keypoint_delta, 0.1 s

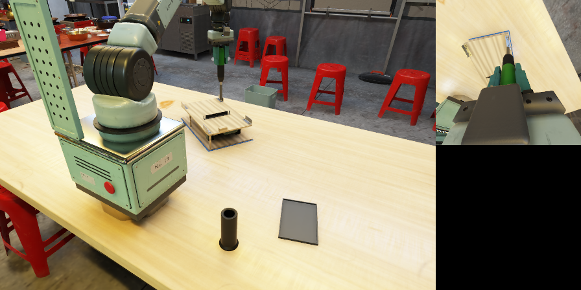R 10 328 1233, 0 100 0, 90 0 43, 30. Camera 579, 0 51 86, 100 1 0

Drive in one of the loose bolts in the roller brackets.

R502498499509500505491500497
